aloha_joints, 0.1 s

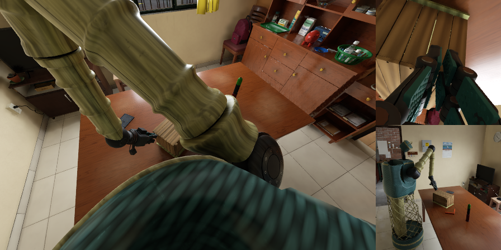R joints 132 -10 15 132 -78 -39 3, 495 -210 174, 3 -58 -81, 100 6 0, 6. Torso joints 738. Base. Head -50 54. Camera 98 -56 817, 38 -45 -81, -76 -65 0
[2.308, -0.182, 0.260, 2.312, -1.362, -0.688, 0.052, 0.05, 0.738, 0.000, 0.000, 0.000, -0.865, 0.942]

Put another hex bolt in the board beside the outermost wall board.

[2.303, -0.178, 0.245, 2.317, -1.385, -0.679, 0.064, 0.00, 0.739, 0.000, 0.000, 0.000, -0.864, 0.942]
